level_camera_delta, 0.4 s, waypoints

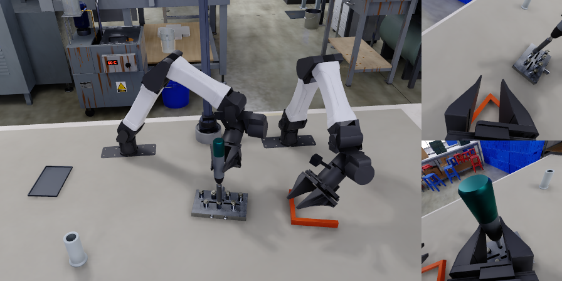R 11 670 813, -30 40 -87, -94 1 33, 31. L 220 738 751, -69 64 -35, -44 2 90, 40. Camera 847, -1 58 81, 100 1 0

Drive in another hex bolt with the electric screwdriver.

R500505500501500499490 L500501500500500500500
